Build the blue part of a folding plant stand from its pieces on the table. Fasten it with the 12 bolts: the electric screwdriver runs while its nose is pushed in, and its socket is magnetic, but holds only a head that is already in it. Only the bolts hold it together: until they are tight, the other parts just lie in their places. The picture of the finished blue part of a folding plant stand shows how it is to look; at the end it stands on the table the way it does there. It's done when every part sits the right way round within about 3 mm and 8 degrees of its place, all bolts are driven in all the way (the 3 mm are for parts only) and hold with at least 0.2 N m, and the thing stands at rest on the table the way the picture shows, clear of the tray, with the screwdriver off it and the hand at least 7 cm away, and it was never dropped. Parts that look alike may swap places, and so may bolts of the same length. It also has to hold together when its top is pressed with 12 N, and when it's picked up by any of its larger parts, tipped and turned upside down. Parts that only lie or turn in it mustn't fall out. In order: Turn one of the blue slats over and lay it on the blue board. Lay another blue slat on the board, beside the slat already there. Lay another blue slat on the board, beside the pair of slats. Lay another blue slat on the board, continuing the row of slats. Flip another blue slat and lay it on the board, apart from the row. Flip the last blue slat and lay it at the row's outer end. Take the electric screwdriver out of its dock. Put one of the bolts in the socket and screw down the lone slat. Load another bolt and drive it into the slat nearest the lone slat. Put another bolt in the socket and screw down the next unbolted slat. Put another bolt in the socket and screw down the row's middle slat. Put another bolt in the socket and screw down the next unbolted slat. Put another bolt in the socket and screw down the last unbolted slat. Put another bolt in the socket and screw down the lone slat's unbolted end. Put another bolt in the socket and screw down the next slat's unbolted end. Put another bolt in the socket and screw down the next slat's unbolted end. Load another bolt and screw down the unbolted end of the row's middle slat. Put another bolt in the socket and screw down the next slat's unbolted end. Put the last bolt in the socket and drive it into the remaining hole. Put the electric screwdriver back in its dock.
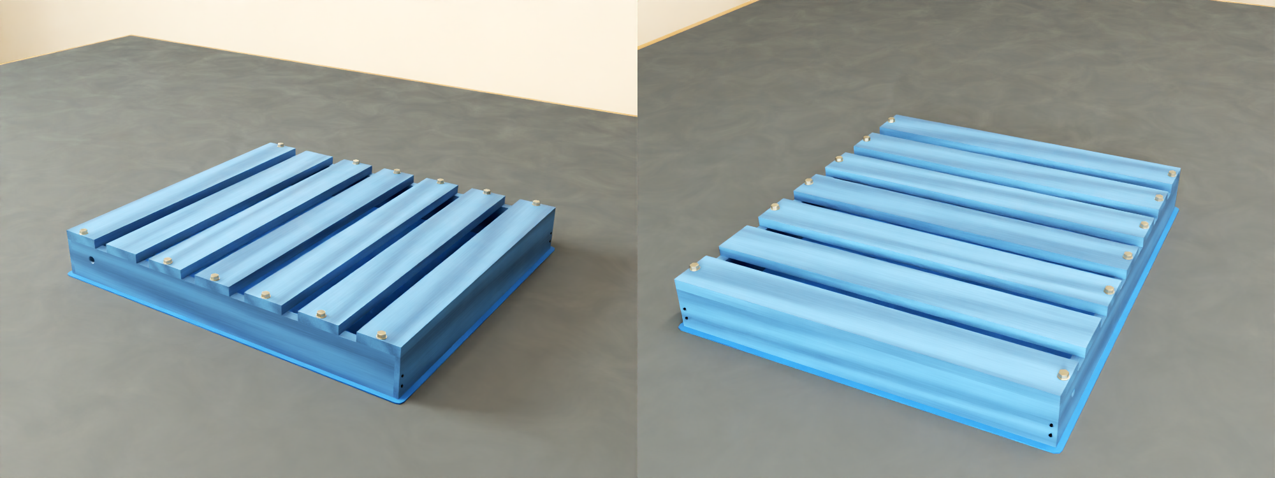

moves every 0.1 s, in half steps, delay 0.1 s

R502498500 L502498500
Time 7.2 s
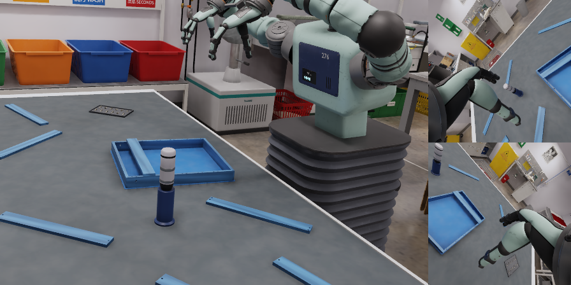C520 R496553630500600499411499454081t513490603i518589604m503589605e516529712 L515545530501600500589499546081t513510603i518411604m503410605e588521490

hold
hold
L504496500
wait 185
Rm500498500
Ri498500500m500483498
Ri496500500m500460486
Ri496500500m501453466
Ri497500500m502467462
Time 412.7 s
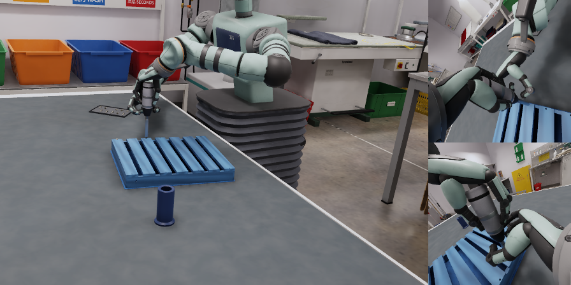C520 R460609605555540427420499440028t513511590i513568591m506536562e454602724 L458599607498600499593501462026t512482605i520444605m505444605e551561580

hold
Rt500503500i500497500
Rt500505500i500495500
hold
Rt501503500i501495500
Rt501502500i501495500
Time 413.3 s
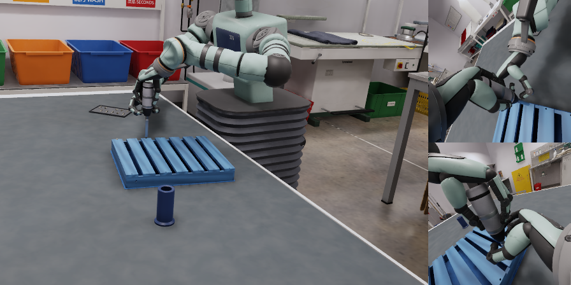C520 R460609605555540427420499440022t513515590i514563591m506536562e454602724 L458599607498600499593501462026t512482605i520444605m505444605e551561580

Ri500495500
Rt500501500i500496500
Rt500503500i500496501
Rt500504500i500501500
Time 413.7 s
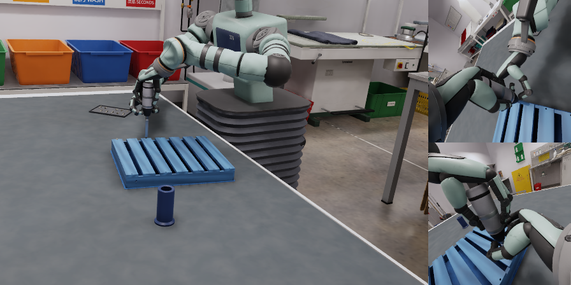C520 R460609605555540427420499440017t514517591i514558591m506536562e454602724 L458599607498600499593501462026t512482605i520444605m505444605e551561580

Rt501504500i500501500
Rt501504500
Rt500504500
Rt500502499i501496499
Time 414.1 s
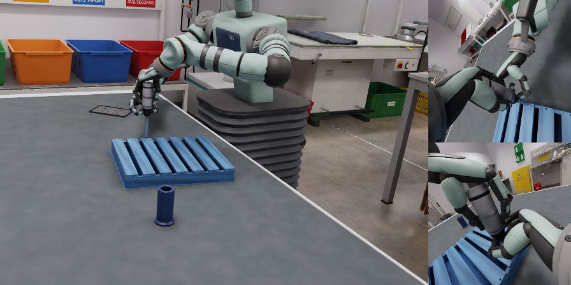C520 R460609605555540427420499440013t514522591i514559592m506536562e454602724 L458599607498600499593501462026t512482604i520444605m505444605e551561580

Rt500507497i501491497m500500498 Lt503474491
Rt501512495i502486494m500500497
Rt501513495 L502498502
Rt502514495i503486494m500500497 Lt503474492
hold
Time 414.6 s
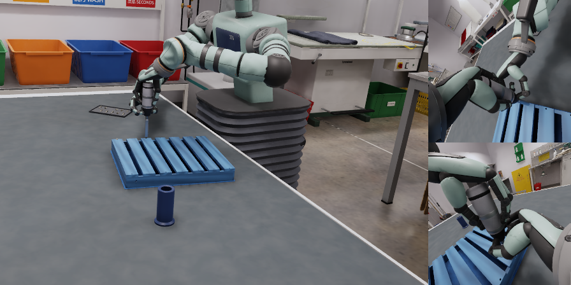C520 R460610605555540427420499440010t514523590i514556591m506537559e454602724 L458600607498600499593501462026t512482604i520444605m505444605e551561580

Rm500500497
Rt502513494
Rm500500497
Ri501486493
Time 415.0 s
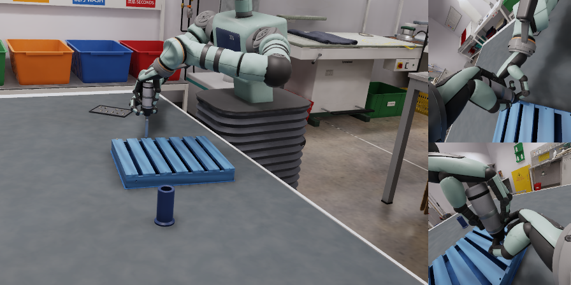C520 R460610605555540427420500440010t514524590i516556592m506537556e454602724 L458599607498600499593501462026t512482604i520444605m505444605e551561580

Rm500500498
Rm500501498
Lt503476493i499512497m500511496
Lt501489498i499505499m500505499
Lt500501500i499500500m500499500
Lt500501500i499499500
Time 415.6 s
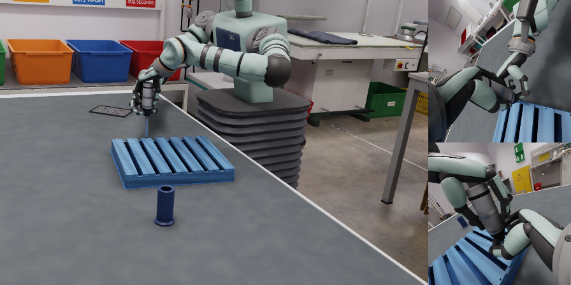C520 R460610605555540426420499440010t514524590i514556592m506538553e454602724 L458599607498600499593501462029t512484605i519443605m505442605e551561580

Lt500501500i500498500m500499500
Lt500502500i500498500m500498500
Lt500503500i500496500m500496500
Lt501503500i500495500m500494500
Lt501501500m500496500
Lt501499500
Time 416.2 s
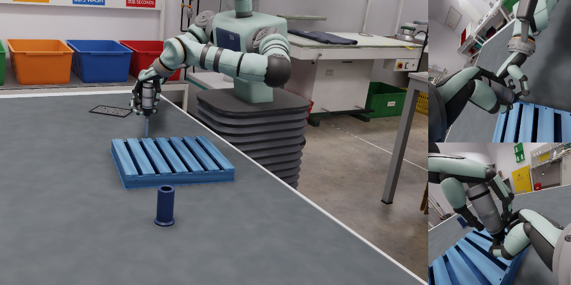C520 R460610605555540426420499440010t514524590i514556591m506538553e454602724 L458600607498600499593501462037t512487605i519438606m505437605e551561580

Lm501500500
L500496504
L500494504t500499500
L502494502500500498500
L502496500502500496500
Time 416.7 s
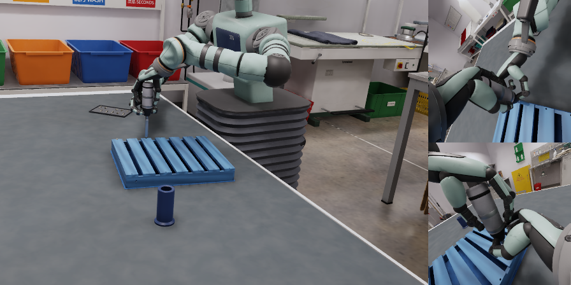C520 R460609605555540426420499440010t514524590i514556591m506538553e454602724 L458599607499600499593500462037t513485605i520436606m506436605e551561580

L502498500502500496500
L502500502
R502498504 L502502504
Ri503486493 L502504504
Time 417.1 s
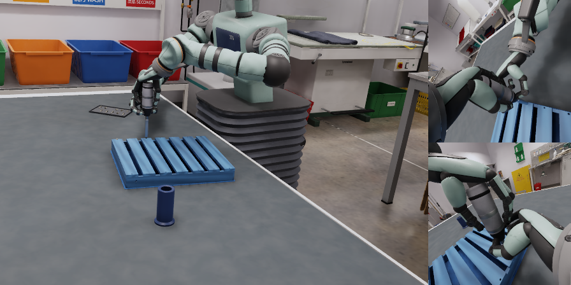C520 R460610605555540426420499440010t514524590i514556591m506538553e454602724 L459600607501600500593499462036t513485605i520436606m506436605e550561580

R500500504 L500508502
R500502502 L500508502
R500502502t502513495 L500508500
R502502502 L502508500
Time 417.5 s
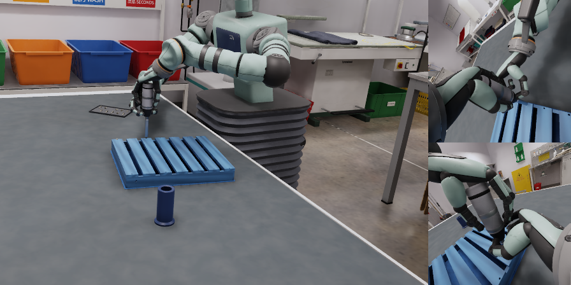C520 R460611605555540426420499440010t515524590i515556592m506538553e454602724 L458601607500600500593500462036t513485605i520436606m506436605e550561580

L502508502
hold
Li500504500m500504500
Li500505500m500505500
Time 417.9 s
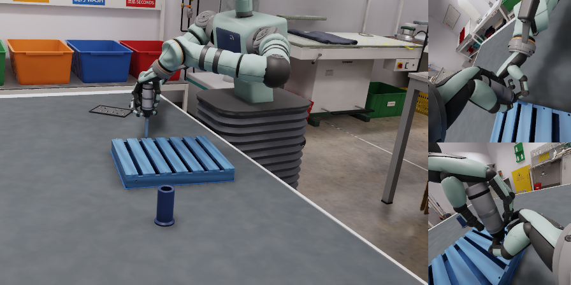C520 R460611605555540427420499440010t515524590i516556591m506538553e454603724 L458601607500600500593500462035t513485605i520438606m506438605e550562580

Li500505500m500505500
R502498502 Li500506500m500505500
Li500506500m500501500
Lt500497499i500501499m500502499
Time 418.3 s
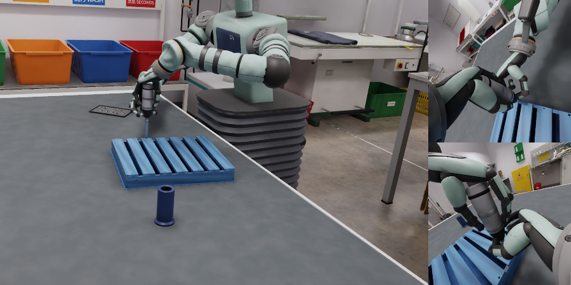C520 R460611605555540427420499440010t515524590i516556591m506538553e454603724 L458601607500600500593500462031t513485605i520442606m506441606e550562580

Lt501487498i499505498m499506498
L502504500t502478495i499510497m499511496
Lt502476493i499513496m499513495
Rt502512495
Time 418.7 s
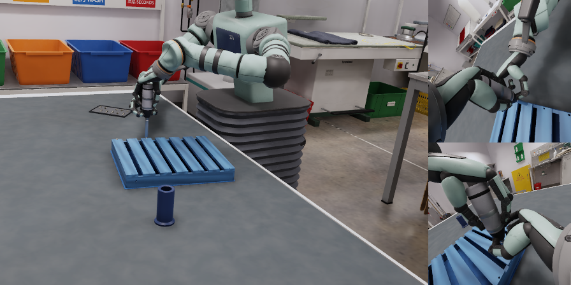C520 R460611605555540427420499440010t515524590i516556592m506538553e454603724 L458601607500600500593500462026t513481604i520443605m505442605e550562580

L500506500t502476493i498514496m500514495
hold
R502498502i502486492
Lt502475492
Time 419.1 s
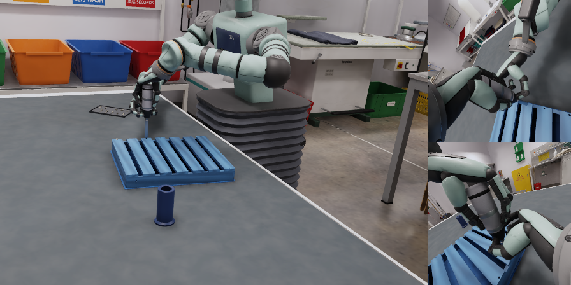C520 R460611605555540427420499440010t515524590i516556591m506538553e454603724 L458601607500600500593500462026t513482604i520444605m505443605e550562580

L502506502
Rt502512496
hold
R502498502
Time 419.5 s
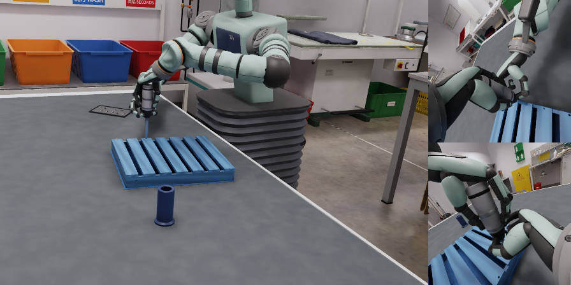C520 R460612605555540427420499440010t515524590i516556591m506538553e454603724 L458601607500600500593500462026t513482604i520444605m505443605e550562580

L502506500
hold
hold
hold
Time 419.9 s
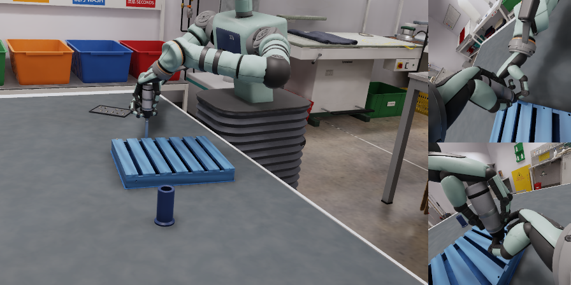C520 R460612605555540427420499440010t516524590i516556591m506538553e454603724 L458602607500600500593500462026t513481604i520444605m505443605e550562580

L502506502
R502498502
L502506500
hold
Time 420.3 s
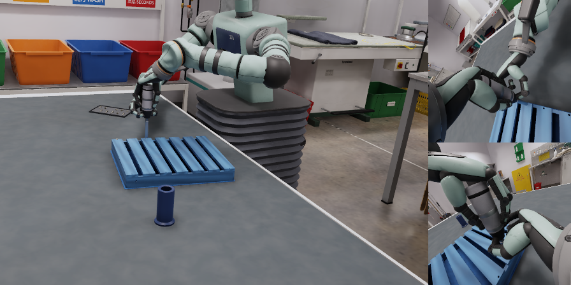C520 R460612605555540427420499440010t516524590i516556591m506538553e454603724 L458602607500600500593500462026t513481604i520444605m505443605e551562580

hold
L500506500
R502498502
hold
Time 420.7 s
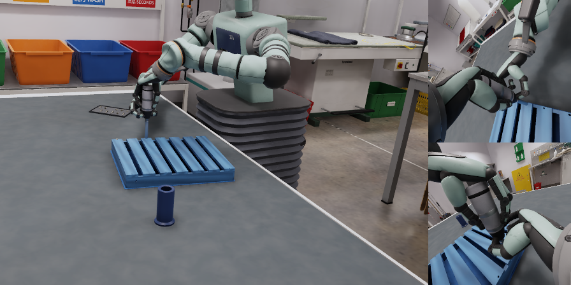C520 R460612605555540427420499440010t516524590i516556591m506538553e454603724 L458602607500600500593500462026t513481604i520444605m505443605e550562580

L502506502
hold
L502506500
hold
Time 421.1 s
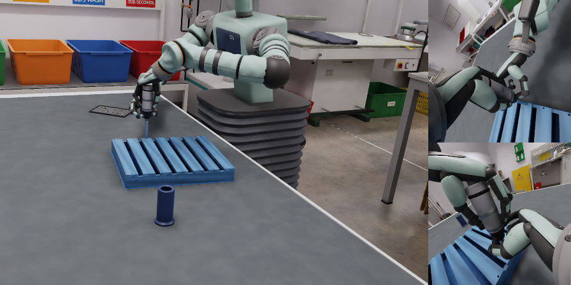C520 R460612605555540427420499440010t516524590i516556591m506538553e454603724 L458602607500600500593500462026t513481604i520444605m505443605e551562580

hold
R500496502
Lt498476492
hold
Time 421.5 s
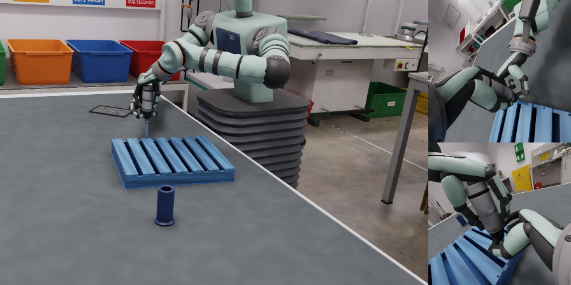C520 R460612605555540427420499440010t515524590i516556591m506538553e454603724 L458602607500600500593500462026t515481604i520443605m505443605e551562580

Lt499476492
hold
hold
hold
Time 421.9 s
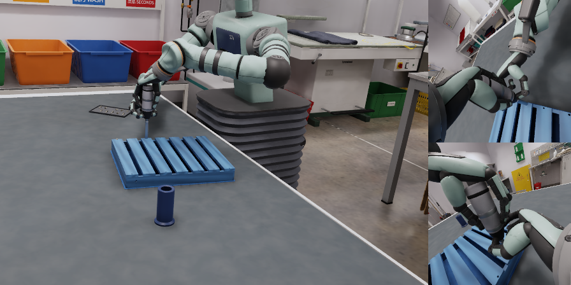C520 R460612605555540427420499440010t516524590i516556591m506538553e454603724 L458602607500600500593500462026t513482604i520443605m505443605e550562580

hold
Rt503513495
hold
hold
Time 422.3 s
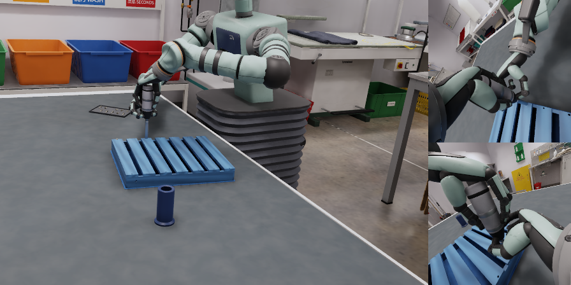C520 R460612605555540427420499440010t516524590i516556591m506538553e454603724 L458602607500600500593500462026t513482604i520444605m505443605e550562580

R502496502
hold
hold
hold
hold
hold
hold
hold
Rt502512496
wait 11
Ri501486492
hold
hold
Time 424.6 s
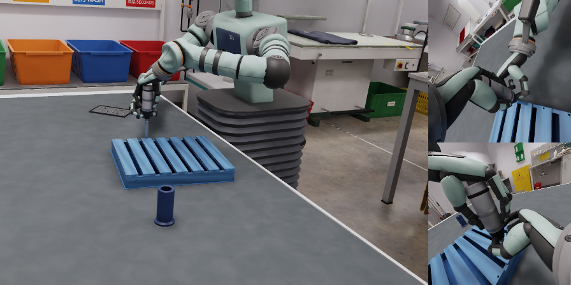C520 R460612605555540427420499440010t516524590i516556591m506538553e454603724 L458602607500600500593500462026t513482604i520444605m505443605e551562580

hold
hold
hold
hold
hold
hold
hold
Li498514495
Lt502475492
hold
Rt502513495
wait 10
Lt503475492
hold
hold
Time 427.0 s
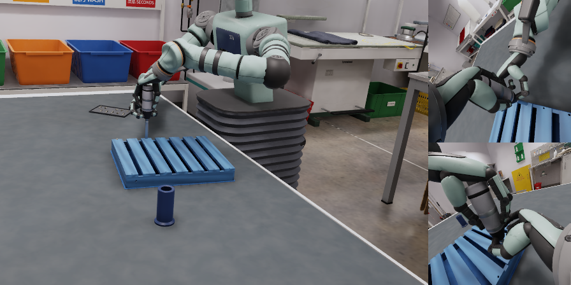C520 R460612605555540427420499440010t516524590i516556591m506538553e454603724 L458602607500600500593500462026t513482604i520444605m505443605e551562580

hold
hold
hold
hold
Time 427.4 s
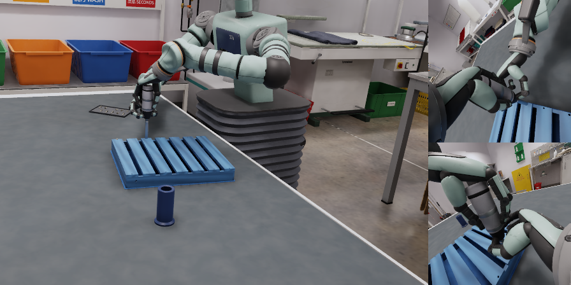C520 R460612605555540427420499440010t516524590i516556591m506538553e454603724 L458602607500600500593500462026t513482604i520444605m505443605e551562580

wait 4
Rt502512495i501487493 L502504502
R502494502t501506498i500493497 L502502502
Rt500499500i501500500 L502498500
R498492508i501501500 L502496500
R494490514t500498500i501501500 L502496502
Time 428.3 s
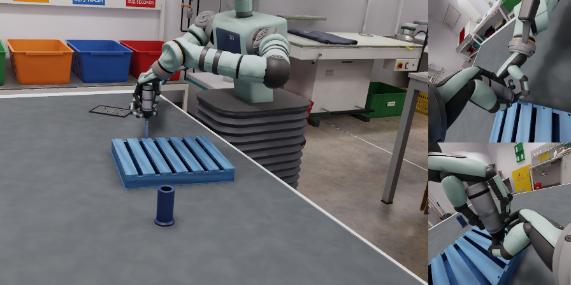C520 R460612605555540427420499440012t515523590i515558591m506538553e454603725 L458601607500600500593500462026t513482604i520444605m505443606e550562580

R484488524t500498501i500501500 Li497514495
R476482536502498502500t500496501i500503500 L504500500500500500500
R470482542502494506500t499491501i499509500m500499504e450470536 L508500494506500504500
R466486544504488510500t497492500i498509500m500500505 L512502488510500508500
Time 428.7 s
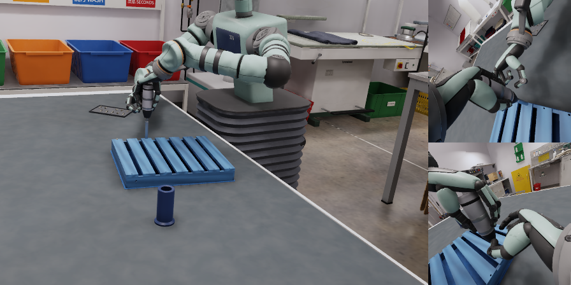C520 R455609612555542428421498439019t515518591i515561591m506537554e447600731 L459601606498600502593502462026t513482604i519444605m505443606e552562580

R466492544508482516500t497493499m500500505 L516504484516500510500m500513494
R466498544508478522500m500500505 L520506478520500512500
R466502544510474524500t500498499m500500504 L520506476522500516500
R464504546512474524500t501500500i499500500m500500504 L522508476522500516500i498514496
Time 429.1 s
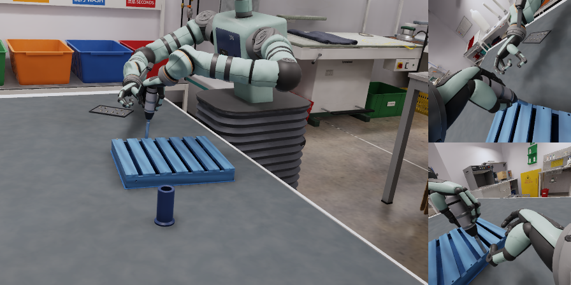C520 R447610622558554440433491427028t513511590i513568591m506537560e434585738 L462602602488598517591518464026t513482604i519443605m506443605e561565580

R460502546510476524500t501506500i500494500e466426518 L520508478520500514500
R462502544510476524500t501512500i501488500 L516506482516500512500
R464502544512474524500t501511500i501488500 L512502488512500510500
R468502544510472524500t501508500i501488500 L508496492506500506500
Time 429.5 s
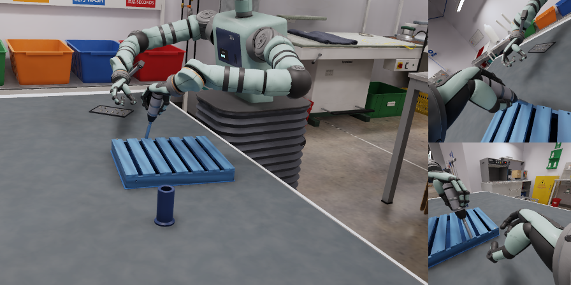C520 R438611632556569455449486415014t514520591i514558591m506537563e429575743 L465603598478593529589532467026t513482604i519443605m506443605e567570581

R468502544510474524500i501495500 L506484494502500502500
R466502542510476524500t501503500i501495500 L508474494t501475492
R468504542510474524500t500506500 L508468494
R468504544510474524500t499497499i500497499m500500499 L508466492
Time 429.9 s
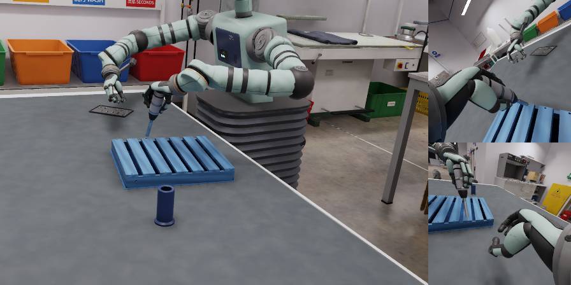C520 R430613641550582472470485406005t515526591i515551591m506537563e429575747 L466599596477592530589533467026t513482604i519444605m506443605e569568581

R468504544508474522500t500503497i501492497m500500497 L506468492
R472506544506472520500t501508495i502488494 L504476494
R476508544502470518500t501512494i502488493m500500497 L504486498
R478508544500470516500t501510496i501493496m500500497
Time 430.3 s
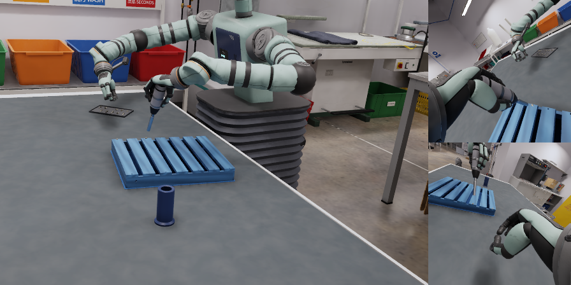C520 R423615651540590484494486401000t515532587i517541587m506537560e428575749 L467594594477592530589533467026t512482604i519444605m506443605e569565581

R478510546498468514500t499498502i498508504m500500503
R478510548498466514500i498508504
R480510546498466512500t500497503
R482510546498468512500
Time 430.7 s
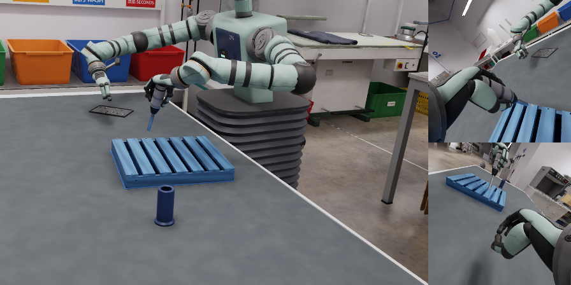C520 R416619662533594493523485404000t514530590i516549591m506537562e429577751 L467594594477592530589533467026t512482604i519444605m506443605e569565581

R482510546498468514500
R480510546498466514500
R480510546498466512500
R480510546498466512500
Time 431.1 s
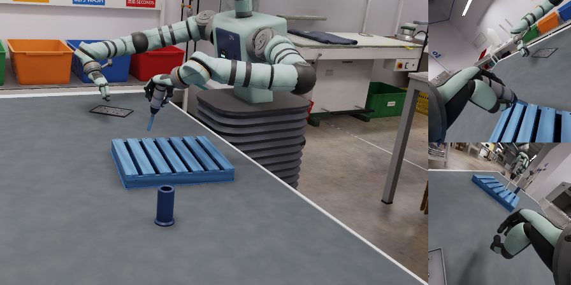C520 R412621671525597497546486412001t515529590i516549591m506537562e429578751 L467594594477592530589533467026t512482604i519444605m506443605e569565581

R480510546498468512500
R482510546498468512500
R482510546498466514500
R482508546498466514500
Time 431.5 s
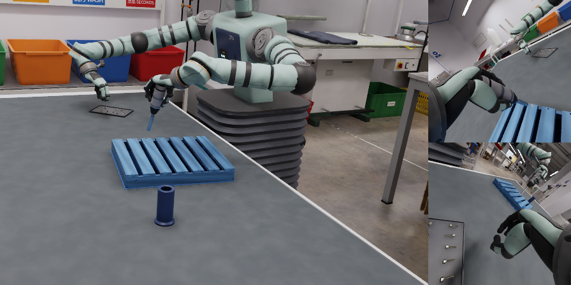C520 R407624680516599500568489427001t515529590i516549591m506537562e429577751 L467594594477592530589533467026t512482604i519444605m506443605e569565581

R482510546498468512500 L502494502
R480510546498468512500e498490494 Li499514496
R482510544498468512500
R486508538498472512500
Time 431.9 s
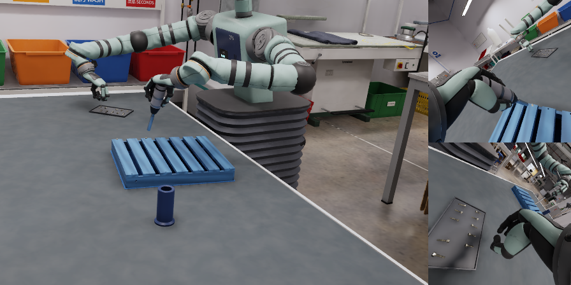C520 R402627690506600500584495447001t515529590i516549591m506537562e428576752 L467594594477592530589533467026t512482604i519444606m506443605e569565581

R490506530498478508500
R494502522500486506500
R498500512500494504500
hold
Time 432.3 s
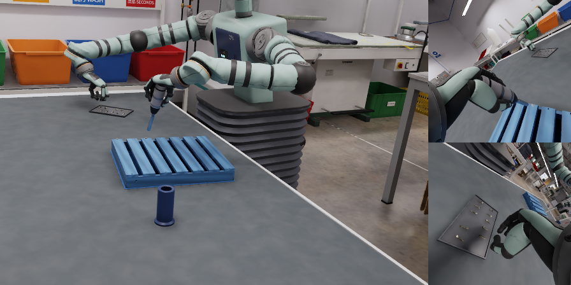C520 R399629694501600500590499457001t515529590i516549591m506537562e428576753 L467594594477592530589533467026t512482604i519444606m506443605e569565581

R502498504500500500500 Lt503475492
hold
R502496502
hold
hold
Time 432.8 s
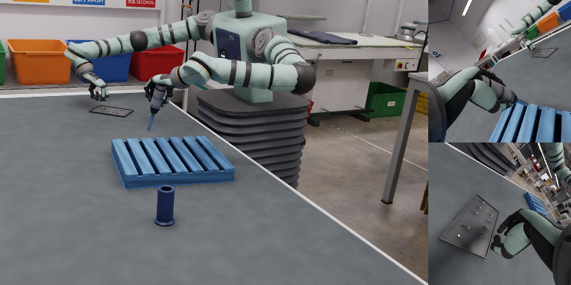C520 R399629694501600500590499457001t515529590i516549591m506537562e428576753 L467594594477592530589533467026t513482604i519444606m506443605e569565581

hold
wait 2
R502502504498498498500
R504510506498494496500
R506520508496490492500
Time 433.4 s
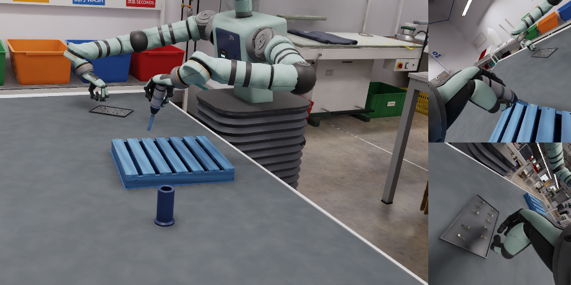C520 R400630694503600499591497459001t515529590i516549591m506537562e428577752 L467594594477592530589533467026t513482604i519444606m506443605e569565581

R506530508496488488500
R506532508496488490500
R508528506498492494500
R506522504
